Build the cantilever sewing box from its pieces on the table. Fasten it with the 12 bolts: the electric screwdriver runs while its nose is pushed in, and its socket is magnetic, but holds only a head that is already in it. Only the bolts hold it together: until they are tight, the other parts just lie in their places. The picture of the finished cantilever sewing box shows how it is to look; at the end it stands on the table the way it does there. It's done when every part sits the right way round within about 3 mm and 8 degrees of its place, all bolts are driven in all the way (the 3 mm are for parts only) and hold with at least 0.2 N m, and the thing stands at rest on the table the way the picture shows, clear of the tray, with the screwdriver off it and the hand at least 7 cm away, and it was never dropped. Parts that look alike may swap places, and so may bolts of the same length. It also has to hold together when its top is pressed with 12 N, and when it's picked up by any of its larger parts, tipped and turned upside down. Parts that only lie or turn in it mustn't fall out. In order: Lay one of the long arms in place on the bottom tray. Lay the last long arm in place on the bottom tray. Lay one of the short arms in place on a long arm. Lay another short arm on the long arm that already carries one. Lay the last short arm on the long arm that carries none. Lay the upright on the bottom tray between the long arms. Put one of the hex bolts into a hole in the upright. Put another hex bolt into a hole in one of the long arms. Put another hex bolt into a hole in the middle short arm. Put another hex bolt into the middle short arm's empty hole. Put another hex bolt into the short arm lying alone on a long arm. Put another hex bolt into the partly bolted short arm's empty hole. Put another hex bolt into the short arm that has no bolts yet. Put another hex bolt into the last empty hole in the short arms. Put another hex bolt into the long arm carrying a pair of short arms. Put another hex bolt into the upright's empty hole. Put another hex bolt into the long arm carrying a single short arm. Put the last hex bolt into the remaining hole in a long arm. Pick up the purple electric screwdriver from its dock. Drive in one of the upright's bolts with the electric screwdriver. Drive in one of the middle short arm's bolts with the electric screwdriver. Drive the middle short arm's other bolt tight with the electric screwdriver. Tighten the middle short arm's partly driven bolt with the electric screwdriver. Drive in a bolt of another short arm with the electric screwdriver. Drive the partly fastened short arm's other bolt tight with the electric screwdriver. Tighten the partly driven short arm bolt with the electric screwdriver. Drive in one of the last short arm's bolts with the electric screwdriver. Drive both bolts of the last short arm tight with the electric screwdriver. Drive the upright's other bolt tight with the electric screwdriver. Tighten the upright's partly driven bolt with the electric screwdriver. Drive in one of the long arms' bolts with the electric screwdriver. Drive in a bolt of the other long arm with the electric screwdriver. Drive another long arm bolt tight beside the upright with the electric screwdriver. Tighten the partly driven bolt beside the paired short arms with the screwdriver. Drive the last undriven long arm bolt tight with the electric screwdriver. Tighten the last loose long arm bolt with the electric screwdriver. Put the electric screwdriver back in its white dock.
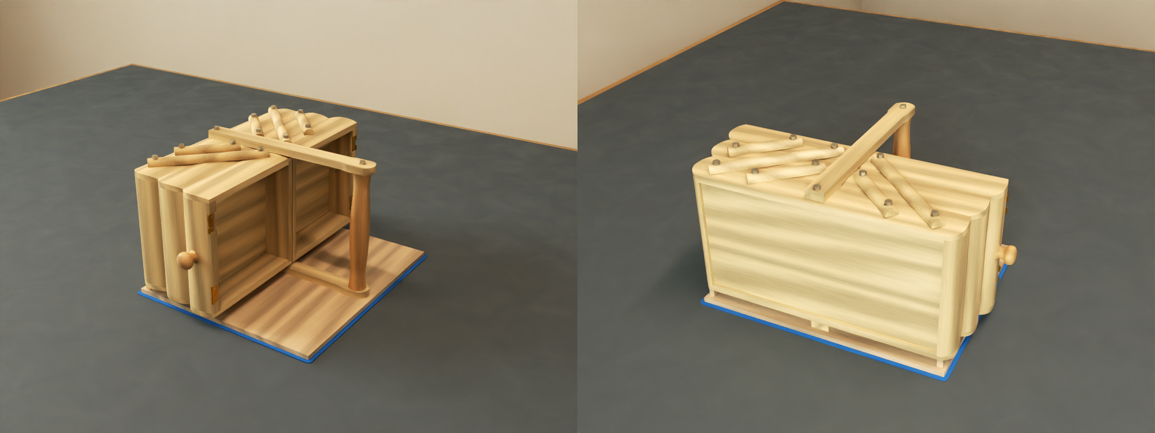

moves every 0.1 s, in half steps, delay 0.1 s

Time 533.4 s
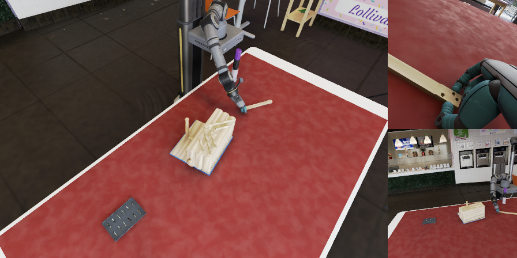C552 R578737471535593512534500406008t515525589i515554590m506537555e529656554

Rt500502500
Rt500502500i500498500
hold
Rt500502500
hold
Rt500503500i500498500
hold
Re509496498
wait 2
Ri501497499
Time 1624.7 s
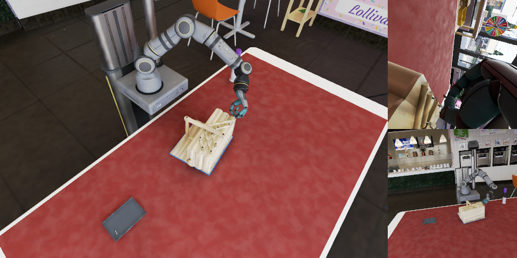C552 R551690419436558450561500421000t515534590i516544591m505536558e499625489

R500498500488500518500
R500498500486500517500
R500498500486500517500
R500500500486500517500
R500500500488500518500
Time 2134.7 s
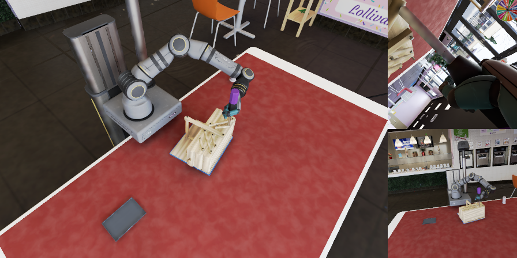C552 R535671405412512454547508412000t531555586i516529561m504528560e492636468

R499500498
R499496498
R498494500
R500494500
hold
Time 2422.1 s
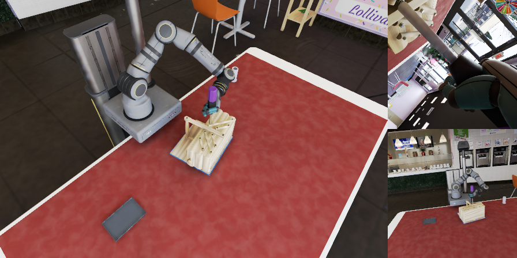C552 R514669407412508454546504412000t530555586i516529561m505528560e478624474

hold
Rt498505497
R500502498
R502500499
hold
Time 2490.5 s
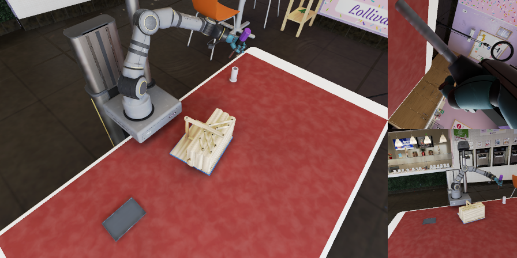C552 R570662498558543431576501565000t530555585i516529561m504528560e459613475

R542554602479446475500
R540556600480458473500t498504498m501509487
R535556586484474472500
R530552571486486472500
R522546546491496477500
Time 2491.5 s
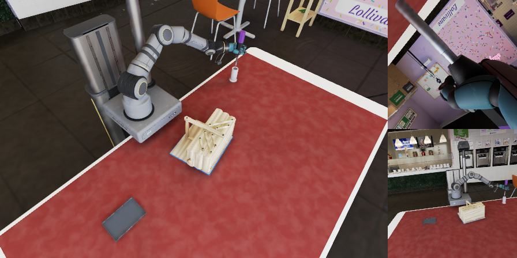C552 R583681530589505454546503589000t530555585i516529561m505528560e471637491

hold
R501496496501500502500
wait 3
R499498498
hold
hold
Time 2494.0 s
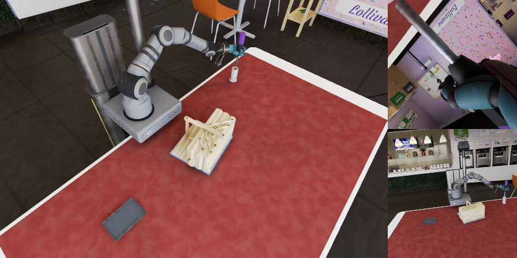C552 R583684530589505454546503589000t531555585i516529561m505528560e471638491

R500562498
R499564498
R499562496
R499558496
R499548496t497504498
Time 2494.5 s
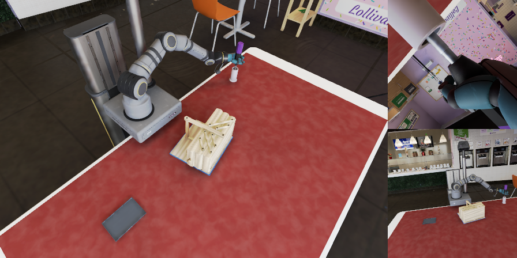C552 R583698530589505454546503589000t531555585i516529561m505528560e474646494

R499536498501500502500
R499526498m500509487
R500518498
R501514496
R499506496
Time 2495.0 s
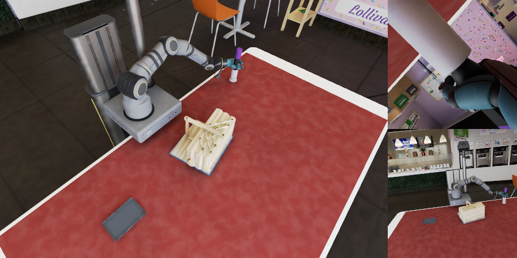C552 R583706530589506454546503589000t531555585i516529561m504528560e476652494

hold
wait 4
R500498498500500500500t499499501i501504496m500503496
Rt500489509i500501511m500503502
Rt493469519i501514535m500512526
R501498496t488455519i502542544m499535541
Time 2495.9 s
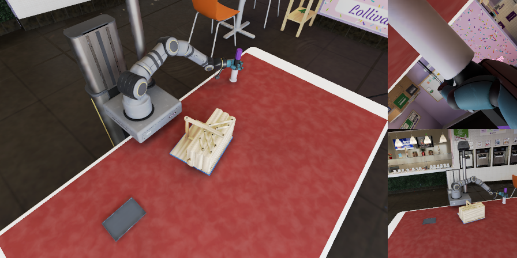C552 R583707530589506454546503589000t531551588i517530563m504528562e476653494

Rt486452511i502557532m500552539
Rt489464502m501547522
Rt492476496i499524497m498532504
Rt493482494i499509497m499516499
Rt495490497
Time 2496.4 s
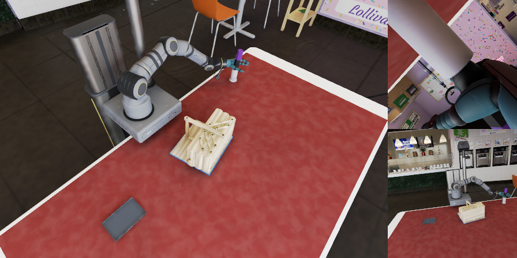C552 R583707530589506454546503589075t516496605i518585606m504582606e476653494

Rt498497499i500504499
Rt500502501
R499500498
R487500503t501502501
R471502512
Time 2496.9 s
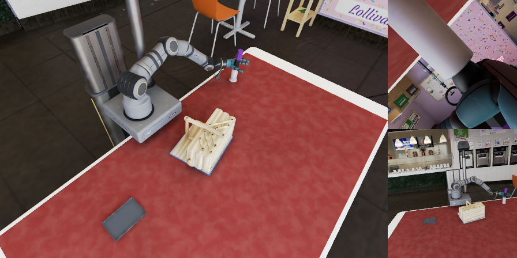C552 R583707530589506454546503589081t512489603i518589604m503590605e476653494

R451500523
R437500532
R430498535
R428498534e478480507
R428496534e490478498
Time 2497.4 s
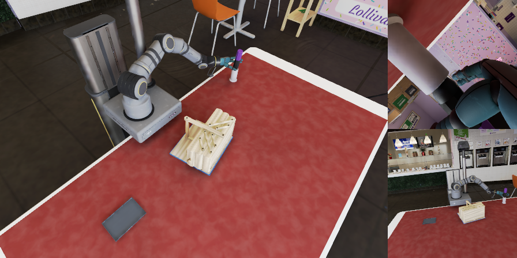C552 R572707535589506454546503589081t513489603i518589604m503590605e470650497

R432490535e497476493
R446470528
R463452516e495460486
R483448504
R494454499
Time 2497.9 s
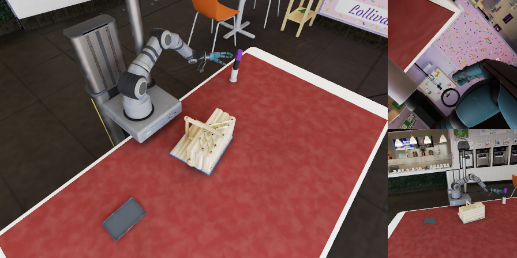C552 R558703543589506454546503589081t513489603i518589604m503590605e468643496

R500472498
hold
hold
hold
hold
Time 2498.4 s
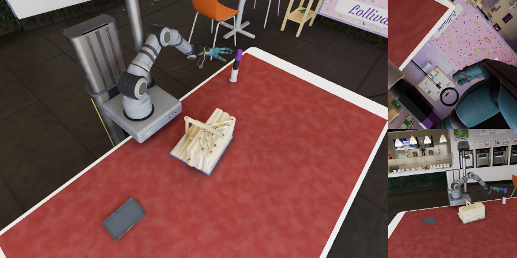C552 R558697543589506454546503589081t513489603i518589604m503590605e468639494

hold
hold
hold
hold
hold
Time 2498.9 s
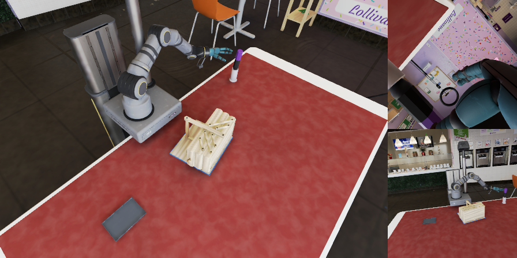C552 R558697543589506454546503589081t513489603i518589604m503590605e468639494

hold
hold
hold
hold
hold
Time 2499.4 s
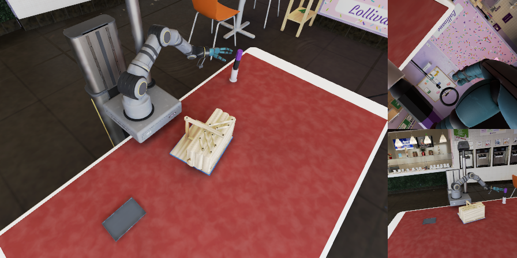C552 R558697543589506454546503589081t513489603i518589604m503590605e468639494

done
